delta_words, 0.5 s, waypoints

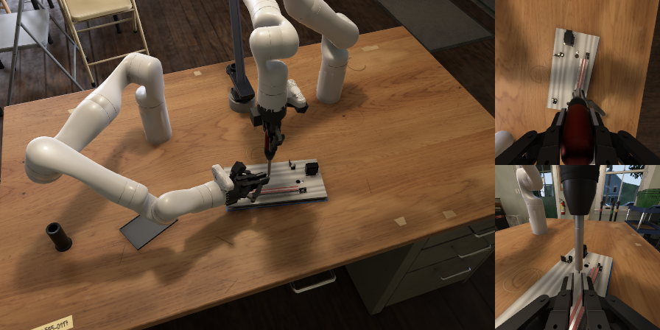R 38 1016 779, 81 27 52, 54 0 -84, 11. L 63 857 793, 2 100 0, 30 0 -95, 32. Camera 1109, 0 77 63, 100 0 0

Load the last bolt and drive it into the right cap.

R left 4 down 14 near 35 tipnear 1 ccw 4 tipleft 1 open 11 L right 25 up 13 near 2 cw 13 close 32
